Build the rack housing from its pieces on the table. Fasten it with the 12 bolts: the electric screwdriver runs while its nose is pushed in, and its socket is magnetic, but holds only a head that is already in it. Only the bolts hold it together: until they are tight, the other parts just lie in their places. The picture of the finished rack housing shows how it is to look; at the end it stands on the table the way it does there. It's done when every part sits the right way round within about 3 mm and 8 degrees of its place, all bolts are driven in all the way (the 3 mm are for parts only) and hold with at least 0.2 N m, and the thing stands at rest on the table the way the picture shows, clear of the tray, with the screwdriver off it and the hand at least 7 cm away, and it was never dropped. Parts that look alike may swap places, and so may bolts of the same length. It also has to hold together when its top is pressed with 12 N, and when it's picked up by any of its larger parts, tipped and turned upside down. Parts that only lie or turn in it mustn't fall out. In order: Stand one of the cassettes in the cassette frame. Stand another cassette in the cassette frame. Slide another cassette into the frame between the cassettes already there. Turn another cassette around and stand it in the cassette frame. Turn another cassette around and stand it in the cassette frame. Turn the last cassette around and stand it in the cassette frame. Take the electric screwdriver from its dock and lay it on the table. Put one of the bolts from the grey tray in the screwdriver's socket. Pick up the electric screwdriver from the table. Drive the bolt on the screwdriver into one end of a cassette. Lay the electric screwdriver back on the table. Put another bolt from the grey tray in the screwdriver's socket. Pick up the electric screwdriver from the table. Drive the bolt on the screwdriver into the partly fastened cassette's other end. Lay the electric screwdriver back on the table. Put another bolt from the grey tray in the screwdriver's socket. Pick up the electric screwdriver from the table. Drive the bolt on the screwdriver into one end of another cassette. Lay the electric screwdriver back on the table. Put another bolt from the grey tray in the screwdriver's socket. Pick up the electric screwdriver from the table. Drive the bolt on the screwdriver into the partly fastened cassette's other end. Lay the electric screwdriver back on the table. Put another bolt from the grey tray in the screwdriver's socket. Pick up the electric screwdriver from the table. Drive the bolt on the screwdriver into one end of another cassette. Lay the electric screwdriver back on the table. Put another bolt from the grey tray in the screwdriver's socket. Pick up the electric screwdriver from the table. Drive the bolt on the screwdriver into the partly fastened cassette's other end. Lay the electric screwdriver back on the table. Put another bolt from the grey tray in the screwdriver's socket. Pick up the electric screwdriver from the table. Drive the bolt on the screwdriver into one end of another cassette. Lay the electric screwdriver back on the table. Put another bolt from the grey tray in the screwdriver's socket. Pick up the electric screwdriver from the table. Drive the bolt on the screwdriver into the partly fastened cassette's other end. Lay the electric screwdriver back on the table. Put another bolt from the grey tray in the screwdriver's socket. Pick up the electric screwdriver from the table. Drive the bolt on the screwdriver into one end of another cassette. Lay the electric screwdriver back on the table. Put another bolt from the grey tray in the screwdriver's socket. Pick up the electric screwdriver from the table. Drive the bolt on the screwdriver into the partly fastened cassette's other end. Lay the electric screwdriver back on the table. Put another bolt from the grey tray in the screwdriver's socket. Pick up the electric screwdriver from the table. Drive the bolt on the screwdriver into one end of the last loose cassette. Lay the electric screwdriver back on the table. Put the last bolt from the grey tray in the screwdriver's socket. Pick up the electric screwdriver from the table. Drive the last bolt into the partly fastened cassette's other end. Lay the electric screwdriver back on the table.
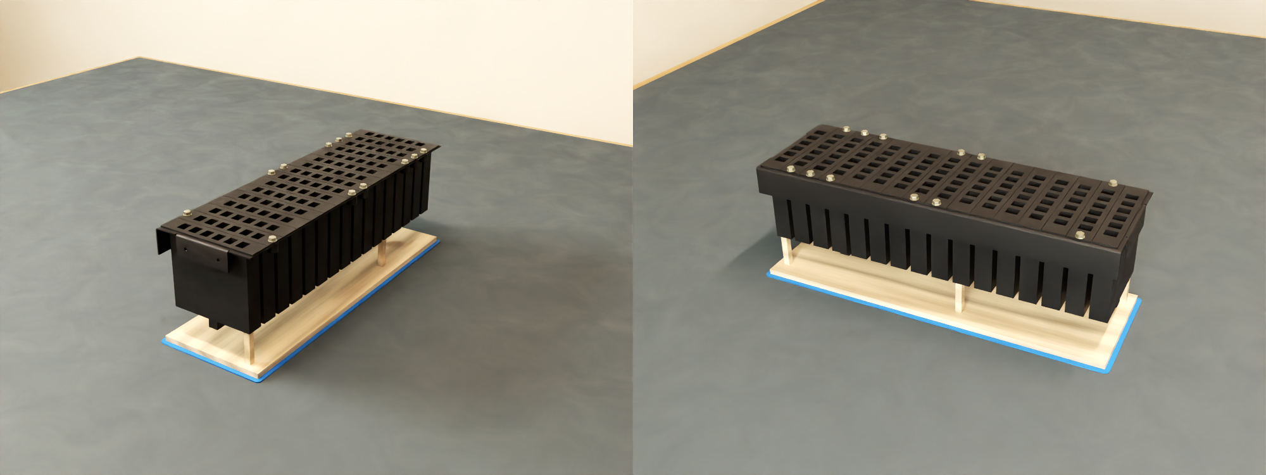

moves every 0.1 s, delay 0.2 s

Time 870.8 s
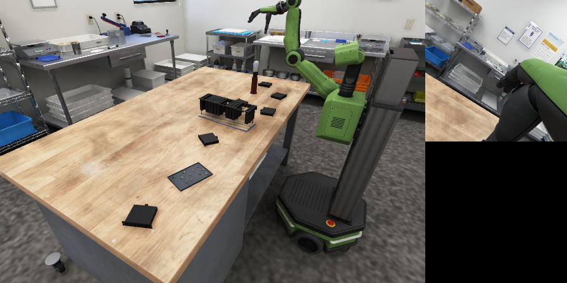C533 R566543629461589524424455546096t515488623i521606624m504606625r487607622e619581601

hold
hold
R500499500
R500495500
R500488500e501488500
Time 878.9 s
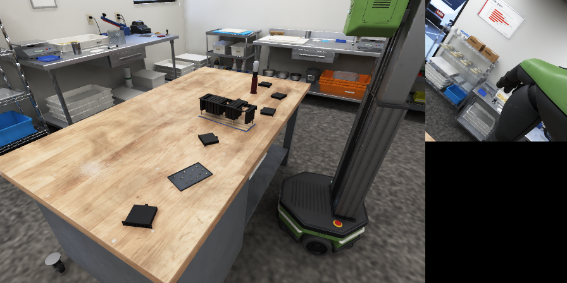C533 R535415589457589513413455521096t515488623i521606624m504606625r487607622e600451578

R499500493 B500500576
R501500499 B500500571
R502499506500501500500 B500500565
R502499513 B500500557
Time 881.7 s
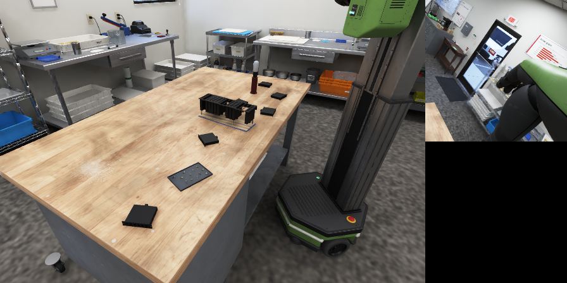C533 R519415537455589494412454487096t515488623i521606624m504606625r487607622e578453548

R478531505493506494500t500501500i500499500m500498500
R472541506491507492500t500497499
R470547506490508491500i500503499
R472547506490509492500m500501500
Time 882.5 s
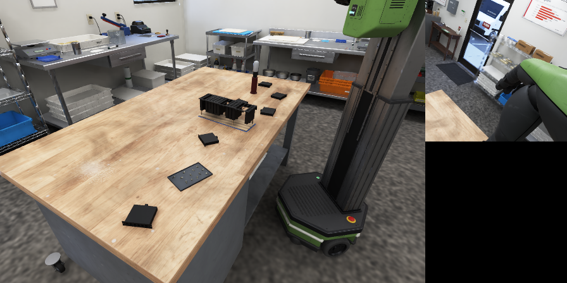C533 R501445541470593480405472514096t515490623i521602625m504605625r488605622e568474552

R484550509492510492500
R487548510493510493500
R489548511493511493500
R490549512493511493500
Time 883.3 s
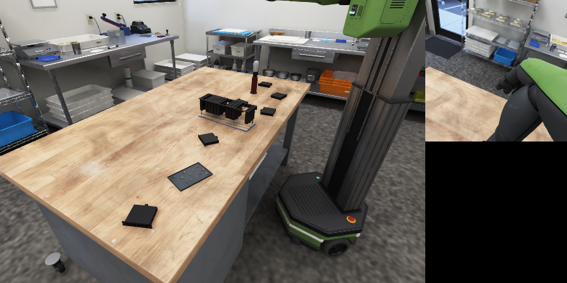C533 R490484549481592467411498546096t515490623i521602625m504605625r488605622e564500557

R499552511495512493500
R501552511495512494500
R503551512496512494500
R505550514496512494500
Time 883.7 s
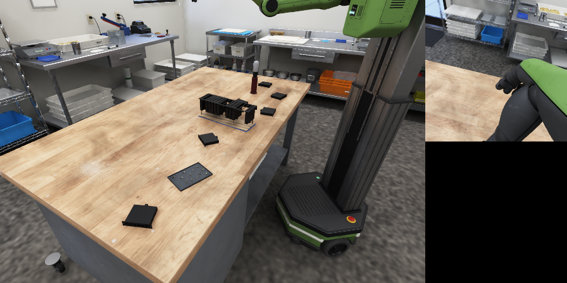C533 R488507553484591462421512560096t515490623i521602625m504605625r488605622e566515560

R507549515497512494500
R509550515497512494500
R511549515497512494500
R513548516498513494500
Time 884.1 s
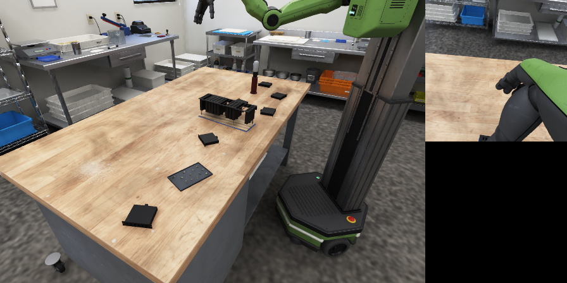C533 R490529559484590459435522573096t515490623i521602625m504605625r488605622e570529564

R515547516498513495500
R516548515498513495500
R518547515499512495500
R520546516499512495500
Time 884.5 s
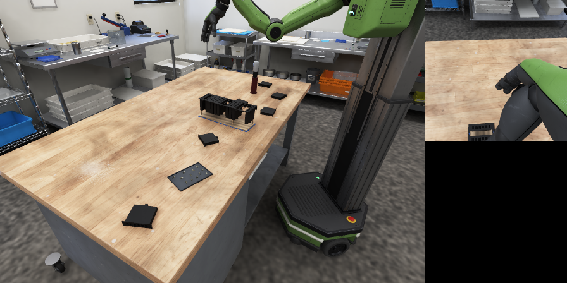C533 R495550566484590458452530583096t515490623i521602625m504605625r488605622e577542568

R522545517500512495500
R524543517500513495500
R526542518501513496500
R528542518501512496500
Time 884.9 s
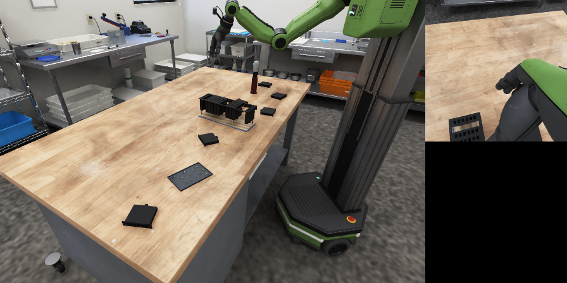C533 R504571572483590460470534589096t515490623i521602625m504605625r488605622e586553573

R530541517501512496500
R532540517502512496500
R533539517502512496500
R533537517502512496500
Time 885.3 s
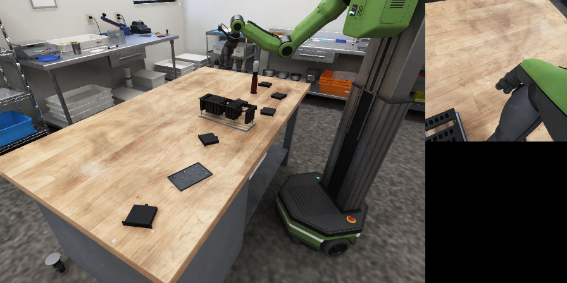C533 R515589580481592465490534594096t515490623i521602625m504605625r488605622e597563578

R534535517502512497500
R535533518503512497500
R536531518503512497500
R536528517503511497500
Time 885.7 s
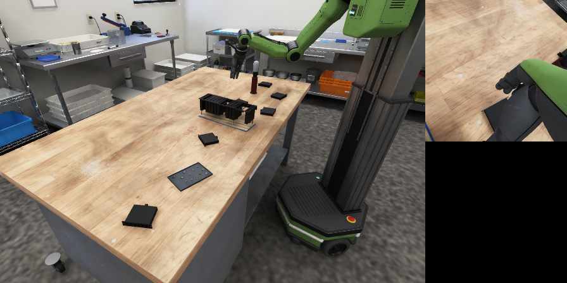C533 R530605587480594471508531595096t515490623i521602625m504605625r488605622e610570583

R538526517504511497500
R541525518504511497500
R543523518505511497500
R544520518505511498500
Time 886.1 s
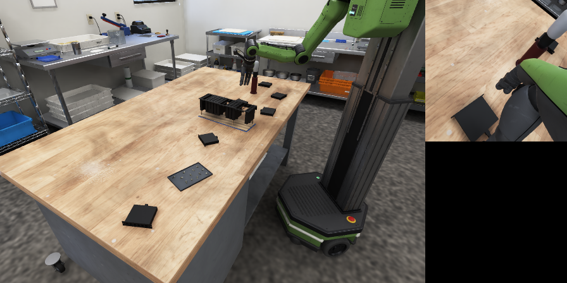C533 R546618595479596480526526593096t515490623i521602625m504605625r488605622e623574588

R545518517505511498500
R546518517506510498500
R546516518506510498500
R547514518506510498500
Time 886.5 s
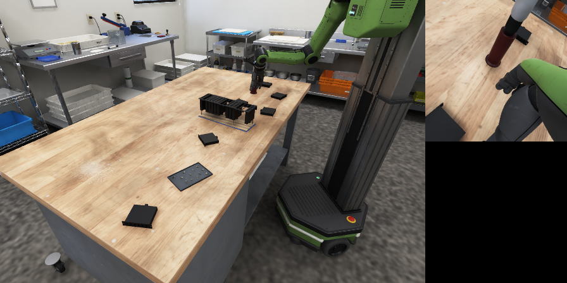C533 R565627603480597490542518589096t515490623i521602625m504605625r488605622e638575593

R548512518506509498500
R549510518507509498500
R549506517507509499500
R548503516507508499500
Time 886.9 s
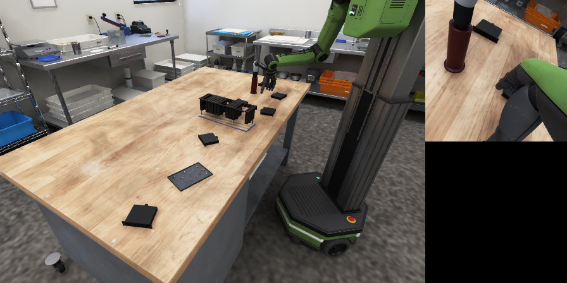C533 R585634611482598502555509583096t515490623i521602625m504605625r488605622e653573599

R545502514506507499500
R538501511505506499500
R528500508504505499500
R518500506503503499500
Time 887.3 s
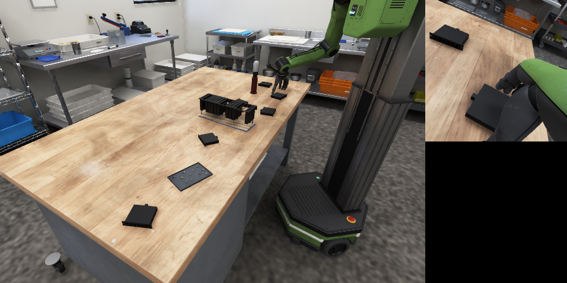C533 R606636618484598514564500576096t515490623i521602625m504605625r488605622e667568605

R509500503
hold
hold
hold
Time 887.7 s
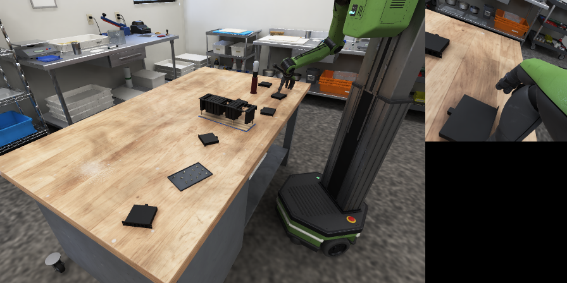C533 R615636621485597519568496573096t515490623i521602625m504605625r488605622e672565607

R500500499500501500500
Rm500499500
R500500500t500499500i498502499m500483498r500492501
Ri496503499m500457486r500463495
Rt500499500i495503499m502445462r501443474
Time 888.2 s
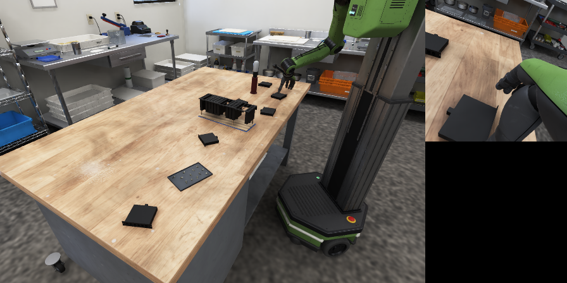C533 R615636621485597519569496573096t515490623i521602625m504604625r488605622e672565606

Rt500499500i496503499m502462456r503448451
Ri498501499m502483470r500474453
Rr500495474
Rm500498493r501499492
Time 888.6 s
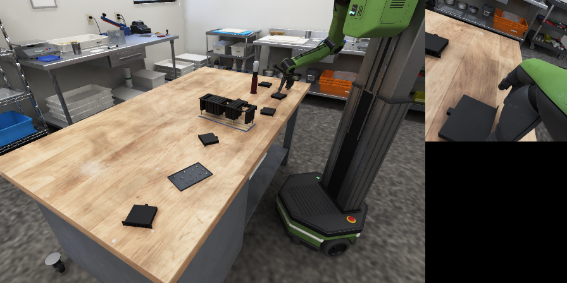C533 R615636621485597519569496573073t515488623i516604624m505547590r489546595e672565606

Ri500501500r501500496
Rm500500496
hold
hold
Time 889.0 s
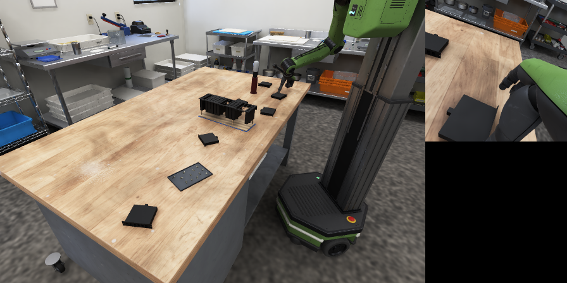C533 R615636621485597519569496573072t515488623i515606623m506543575r490540568e672565606

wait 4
R500501500t500502501i500498501
R499505500499500500500
R498509500499500501500
R497513500498500502500
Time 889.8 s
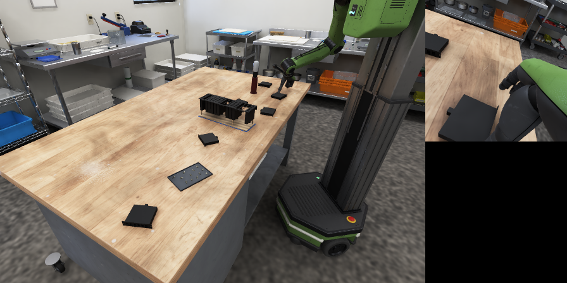C533 R615636621485597519569496573071t515488623i515605624m506543574r490540566e672565606

R498514500498501501500
R499514500498501500500
R499514501498500499500
R500513501498500498500
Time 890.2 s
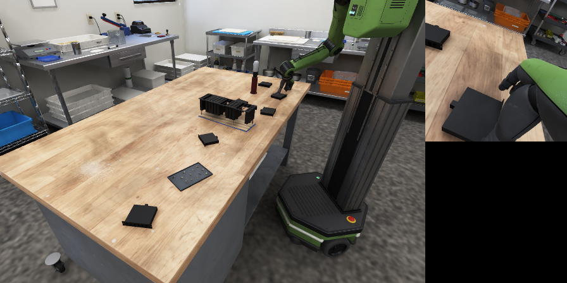C533 R614642621484597516569499572069t515490624i515604624m506543574r490540566e671566605

R500510500
R501506500
R501503500
R500502500500500500500
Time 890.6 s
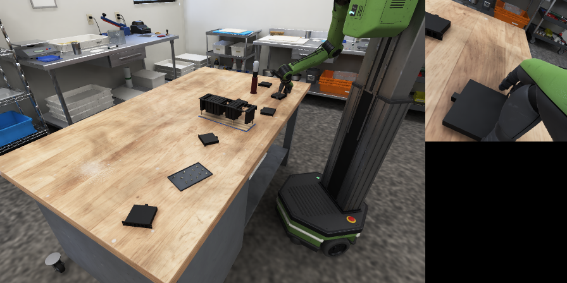C533 R614647621486598514569500572069t515490624i515604624m506543574r490540566e669569602

hold
hold
hold
Rt500506501i500493501
Rt500513501i500486501
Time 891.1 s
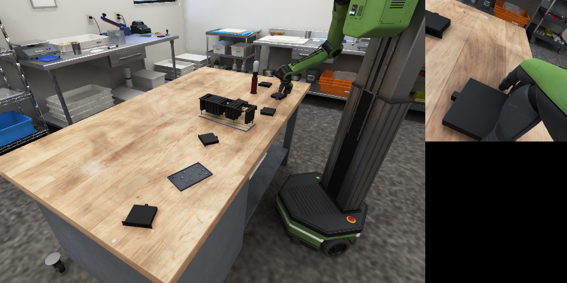C533 R614647621486598514569500572069t515490624i515604624m506543574r490540566e669569602

Ri500486501
Ri500489500
Rt500496499i500499500
Rt500500501i500496501m500500499r500500499
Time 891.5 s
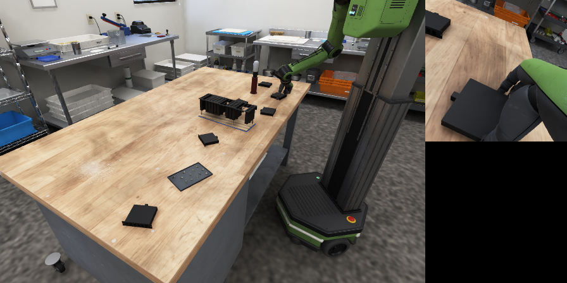C533 R614647621486598514569500572052t515501625i515591625m506543574r490540566e669569602

Rt500507502i500493501m500500497r500500497
Ri500491500
Rm500500497r500500497
Rm500500497r500500497
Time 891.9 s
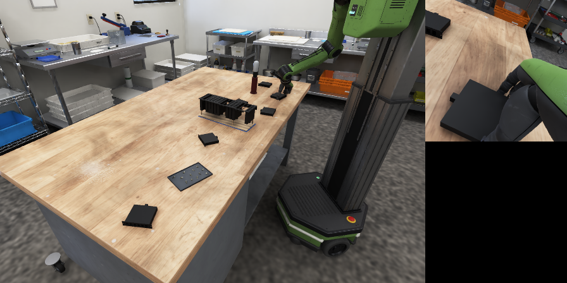C533 R614647621486598514569500572052t515500626i515589626m506544572r490540564e669569602

Rt500508500i501491500m500500497r500500497
Rm500500497r500500497
Rm500500497r500500497
Rm500500497
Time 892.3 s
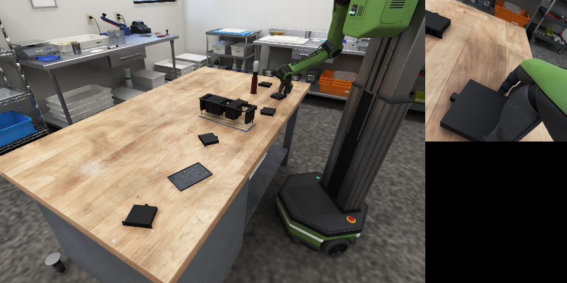C533 R614647621486598514569500572052t515500625i515588626m506544569r490540561e669569602

Rt500517501i501483500m500500497r500501498
Rt501528500i502473498m500501498
Rt501529500i502472497m500501498r500501499
Rt501530499i502471496r500501499
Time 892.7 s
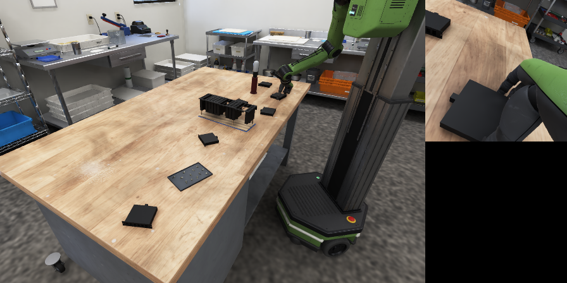C533 R614647621486598514569500572051t515500625i515588626m506544565r490541558e669569602

hold
Rr499501499
hold
Rr500501499
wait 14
Rt502529498
hold
Rt502529499
hold
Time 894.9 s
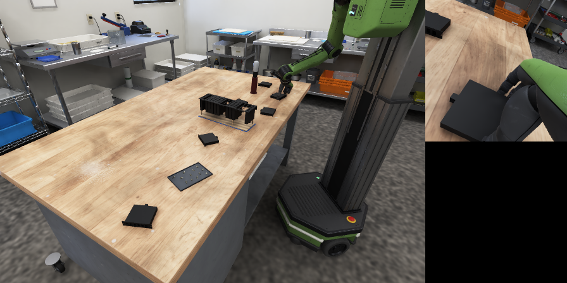C533 R614647621486598514569500572050t515501625i515587626m506545563r490543555e669569602

hold
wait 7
R500495499500499500500
R500484499502498500500
R499472501503496499500
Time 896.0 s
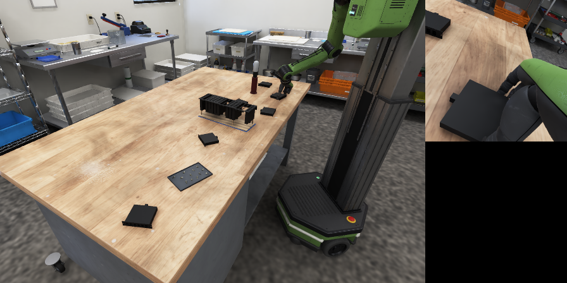C533 R614647621486598514569500572050t515500625i515587626m506545563r490543555e669569602

R498462504505494498500
R494456504505492498500
R485456502504489501500
R476458499503486504500
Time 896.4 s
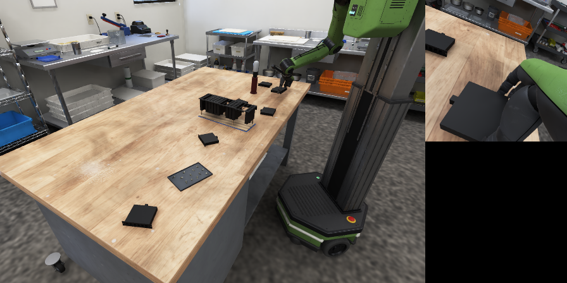C533 R613634622487597518564495577050t515500625i515587626m506545563r490543555e671565607

R471459496502483505500
R469460494502481505500
R470461493502480503500
R471461494504480501500
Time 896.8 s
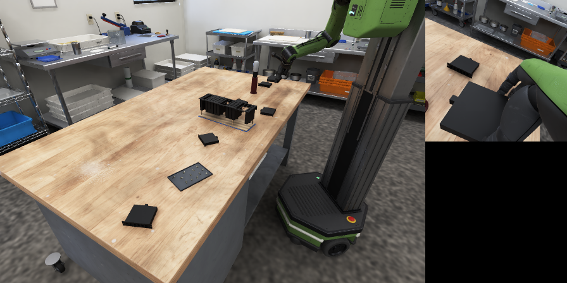C533 R602616621477596518545494589050t515500625i515587626m506545563r490543555e669557616

R470462497506479499500
R469465503508479497500
R468469511511480494500
R469473519513483491500
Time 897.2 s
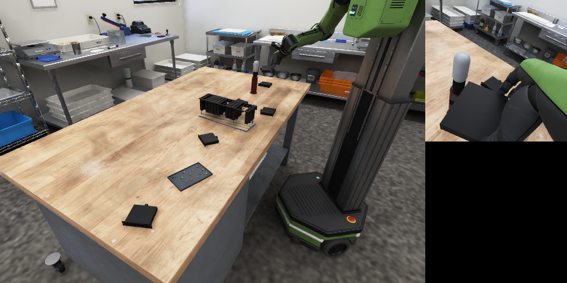C533 R589599619472595516516488598050t515500625i515587626m506545563r490543555e662549625

R471474526514487489500
R473474531515490489500t501530499
R474474535515493488500
R477475537514496487500
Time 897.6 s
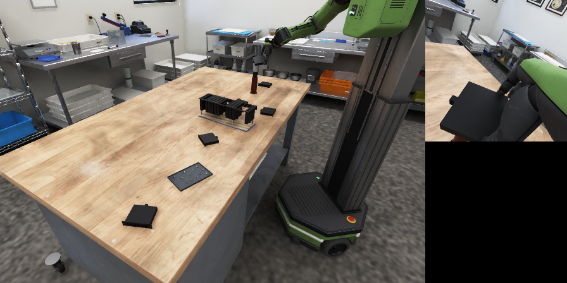C533 R577587629481594529490469595050t515500625i515587626m506545563r490543555e651542631

R481475538513498487500
R484474538512500487500
R487473538510501486500
R490474538509502484500
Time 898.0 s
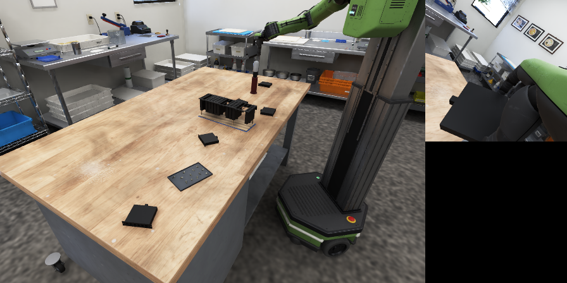C533 R568577646498589546477455586050t515500625i515587626m506545563r490543555e642536634

R494477541506504481500
R500480543503506479500
R506483541501507478500
R512485539499507478500
